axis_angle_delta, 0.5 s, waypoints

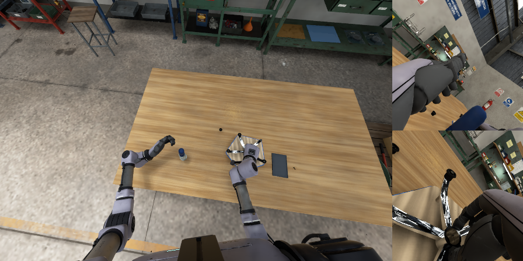R 349 -353 70, 4 -34 -94, 91 -38 18, 8, tips 14 29 123, 22 60 125, 5 45 63, -12 43 56, -28 40 51. L 394 99 182, -35 -93 8, -92 33 -20, 0, tips 65 -96 79, 24 -81 105, 5 -84 111, -14 -78 106, -33 -69 91. Base. Camera 215 -7 890, 36 -4 -93, -12 -99 0

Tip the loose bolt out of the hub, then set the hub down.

right position: 0.3 0.8 -1.1; rotation: 0.95 0.22 -0.20 6.7; gripper: 0.0; thumb: 0.6 3.1 -1.2; index: -0.3 -3.3 -1.9; middle: 0.0 0.0 0.0; ring: 0.0 0.0 0.0; little: 0.0 0.0 0.0
left position: 0.0 0.0 0.0; rotation: -0.43 -0.82 -0.38 0.6; thumb: 0.0 0.0 0.0; index: 0.0 0.0 0.0; middle: 0.0 0.1 0.0; ring: 0.0 0.0 0.0; little: 0.0 0.0 0.0
base: 0.0 0.0 0.0
